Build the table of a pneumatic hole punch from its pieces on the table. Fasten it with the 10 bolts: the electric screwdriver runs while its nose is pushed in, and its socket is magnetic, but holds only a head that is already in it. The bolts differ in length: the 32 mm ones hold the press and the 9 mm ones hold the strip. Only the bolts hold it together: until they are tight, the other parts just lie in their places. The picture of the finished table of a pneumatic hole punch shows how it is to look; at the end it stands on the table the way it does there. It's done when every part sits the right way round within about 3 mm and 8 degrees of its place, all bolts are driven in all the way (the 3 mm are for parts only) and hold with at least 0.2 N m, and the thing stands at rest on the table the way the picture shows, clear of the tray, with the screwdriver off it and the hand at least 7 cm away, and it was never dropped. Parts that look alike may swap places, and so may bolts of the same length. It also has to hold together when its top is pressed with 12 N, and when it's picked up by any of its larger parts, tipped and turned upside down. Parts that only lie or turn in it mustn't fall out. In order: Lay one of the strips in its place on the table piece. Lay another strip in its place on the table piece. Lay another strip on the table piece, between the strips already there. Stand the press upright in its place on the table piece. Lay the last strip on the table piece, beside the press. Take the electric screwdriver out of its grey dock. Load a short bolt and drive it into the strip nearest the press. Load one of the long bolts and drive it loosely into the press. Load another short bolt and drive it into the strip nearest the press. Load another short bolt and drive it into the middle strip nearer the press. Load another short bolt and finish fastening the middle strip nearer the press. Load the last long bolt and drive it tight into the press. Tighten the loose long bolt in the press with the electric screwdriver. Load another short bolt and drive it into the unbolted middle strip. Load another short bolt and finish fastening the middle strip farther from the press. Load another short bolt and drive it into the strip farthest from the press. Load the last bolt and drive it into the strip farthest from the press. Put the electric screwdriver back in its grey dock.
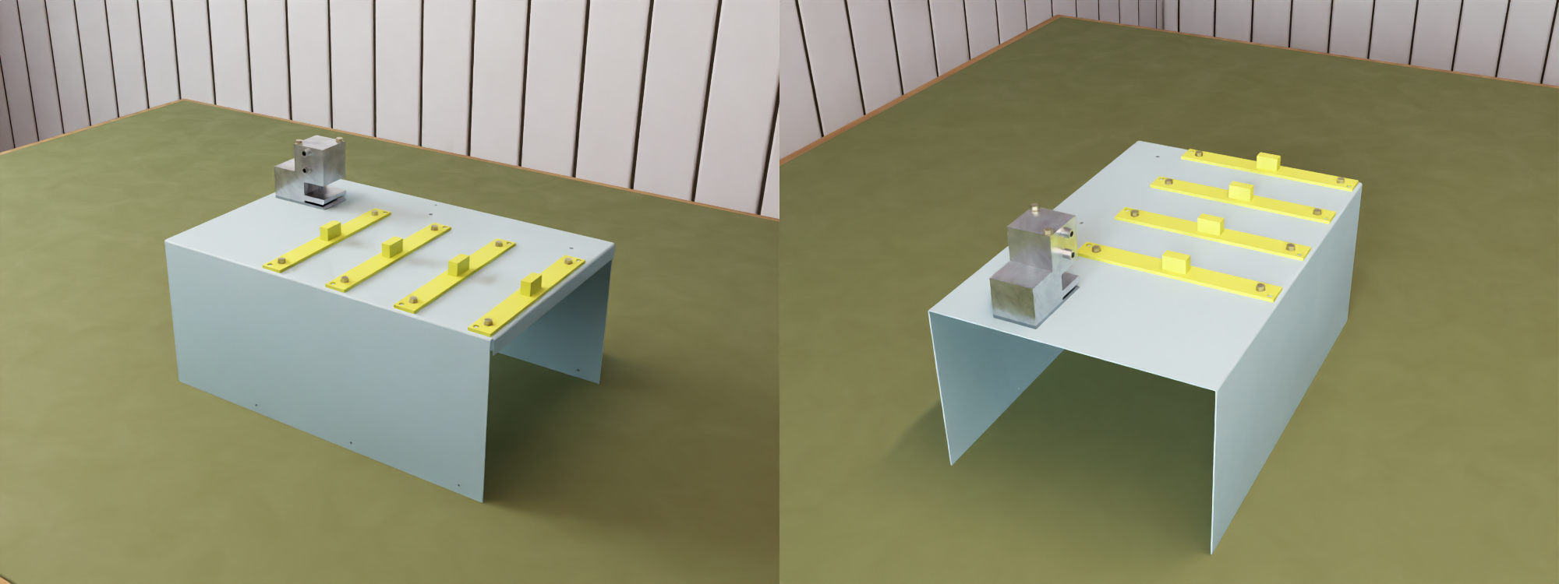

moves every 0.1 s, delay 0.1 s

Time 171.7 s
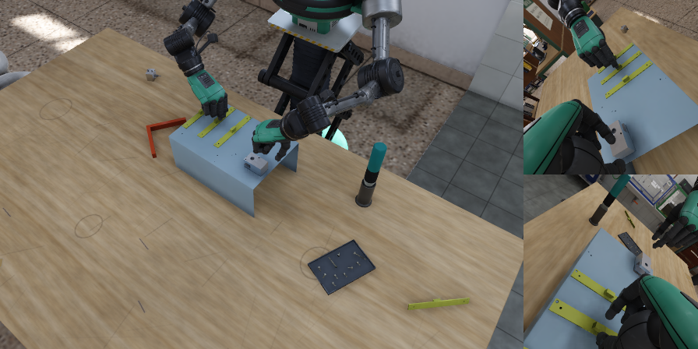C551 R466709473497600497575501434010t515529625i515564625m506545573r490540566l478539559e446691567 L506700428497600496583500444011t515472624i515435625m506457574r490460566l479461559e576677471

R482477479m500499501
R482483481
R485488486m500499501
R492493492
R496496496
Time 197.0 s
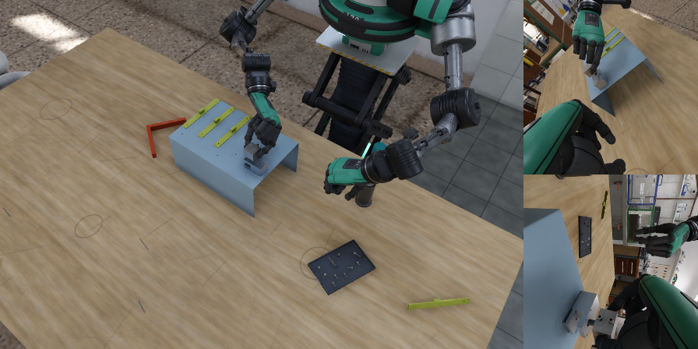C551 R495703434452563439578499437015t516526624i516568625m506545563r490543556l478542551e480696556 L546700398497600496583500444011t515472624i515435625m506457574r490460566l479461559e616677441

hold
R500500501
R499500500
R498500499
hold
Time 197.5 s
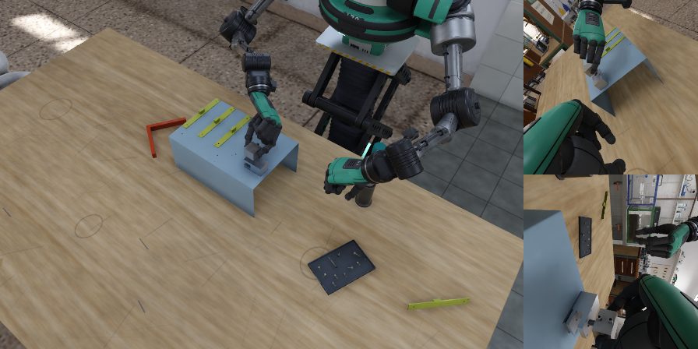C551 R495703435452563439578498438015t516527624i516568625m506545563r490543556l478542551e480696557 L546700398497600496583500444011t515472624i515435625m506457574r490460566l479461559e616677441

R498500498
hold
hold
R501500500
R502500501
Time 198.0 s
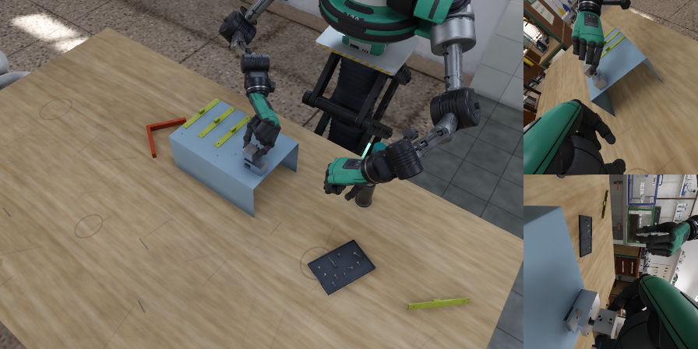C551 R494703434452563439578499437015t516526624i516568625m506545563r490543556l478542551e480695556 L546700398497600496583500444011t515472624i515435625m506457574r490460566l479461559e616677441

R503500502
R503500502
hold
R501500501
R500500500
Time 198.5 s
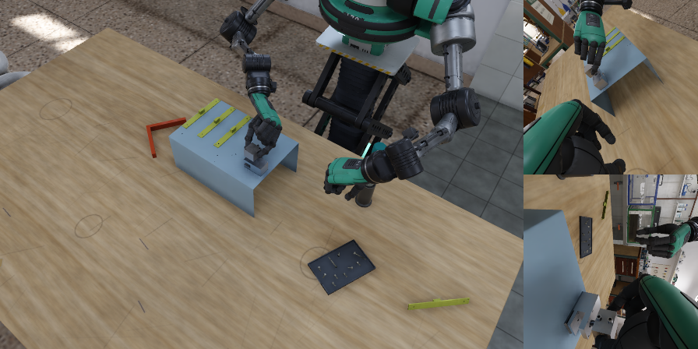C551 R495704435452563439578499437015t516526624i516568625m506545563r490543556l478542551e480696556 L546700398497600496583500444011t515472624i515435625m506457574r490460566l479461559e616677441

R500501499
R499501498
hold
R499500499
R499500500
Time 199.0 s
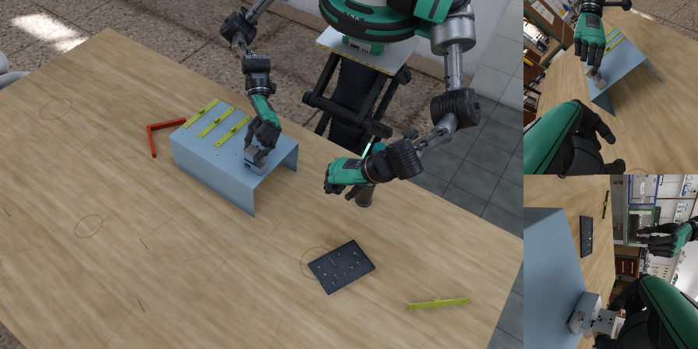C551 R494704434452563439578499437015t516526624i516568625m506545563r490543556l478542551e480696556 L546700398497600496583500444011t515472624i515435625m506457574r490460566l479461559e616677441

hold
R500500502
R501500502
hold
hold
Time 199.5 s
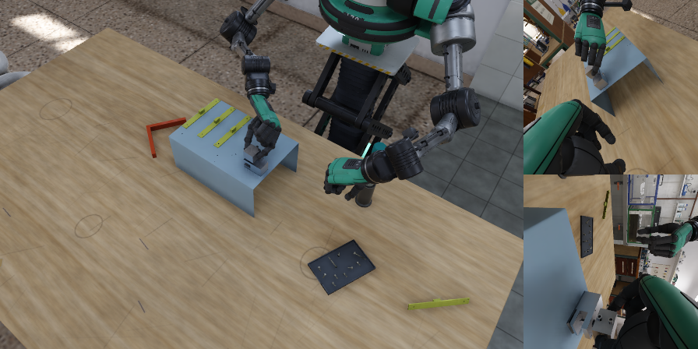C551 R494705434452563439578499437015t516526624i516568625m506545563r490543556l478542551e480696557 L546700398497600496583500444011t515472624i515435625m506457574r490460566l479461559e616677441

hold
hold
Re488488501
hold
hold
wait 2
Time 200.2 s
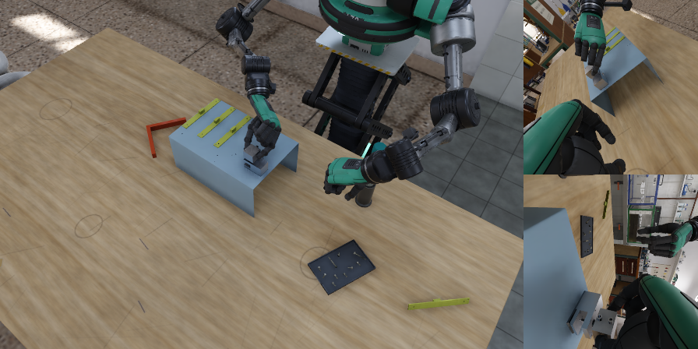C551 R494705434452563439578499437015t516526624i516568625m506545563r490543556l478542551e477693557 L546700398497600496583500444011t515472624i515435625m506457574r490460566l479461559e616677441

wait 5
R501499501
R501500502
R501501502
hold
R500501500
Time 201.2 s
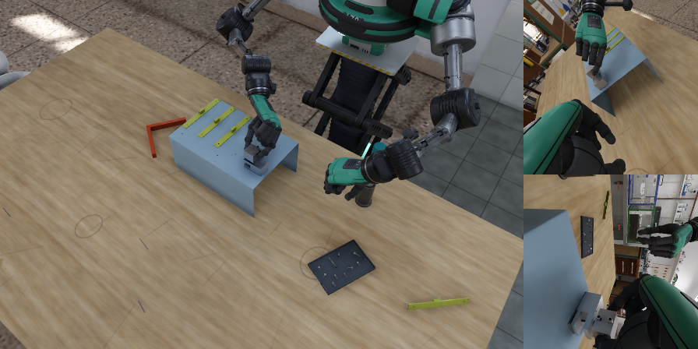C551 R495705435452563439578499437015t516526624i516568625m506545563r490543556l478542551e477693557 L546700398497600496583500444011t515472624i515435625m506457574r490460566l479461559e616677441

R499501499
R499501499
R499501499
R499501499
hold
